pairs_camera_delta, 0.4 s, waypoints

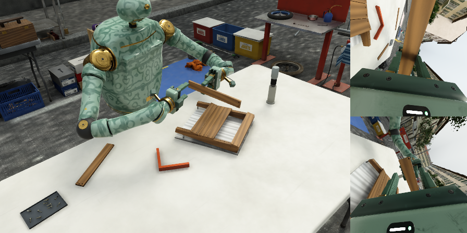R 46 -117 1311, 59 -49 64, 8 -75 -65, 56. L 135 -132 1345, -58 53 -62, 0 -76 -65, 38. Base. Camera 893, -6 -82 -57

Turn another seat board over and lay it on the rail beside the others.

R: position x=-4 y=+4 z=-5 rotation rx=+0.0 ry=-0.1 rz=-0.1 | L: position x=+40 y=+17 z=+16 rotation rx=+4.5 ry=+18.3 rz=-19.3 grip=-8 | base forward=+0 left=+0 turn_left=+0.0
